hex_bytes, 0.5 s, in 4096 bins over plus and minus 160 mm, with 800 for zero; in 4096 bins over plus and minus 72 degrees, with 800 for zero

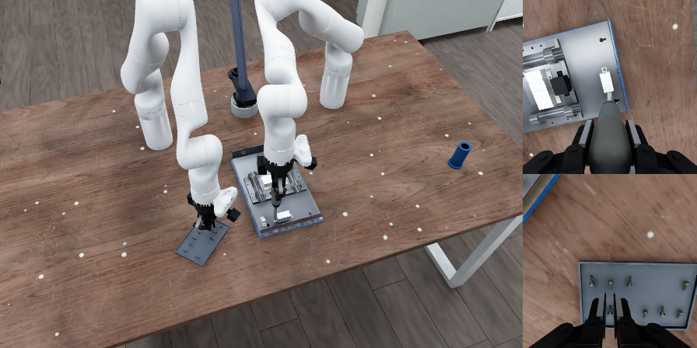R -133 1047 649, 0 100 0, -45 0 -89, 8. L 54 920 681, 1 100 -1, 9 -1 -100, 34. Camera 1096, 1 78 62, 100 -1 0

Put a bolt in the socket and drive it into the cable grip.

7FB8038337FD7FE7FCE517FF802820800800800FF4
